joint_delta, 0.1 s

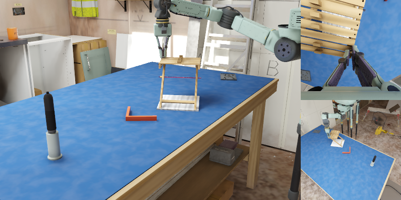R joints 19 107 -82 73 -77 103 -72, 782 190 226, 1 -3 -100, 78 62 -1, 6. Torso joints 616. Base. Camera -122 1554 529, 56 -77 -32, -81 -58 -1

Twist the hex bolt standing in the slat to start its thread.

R500508484498518494724494 B500500500
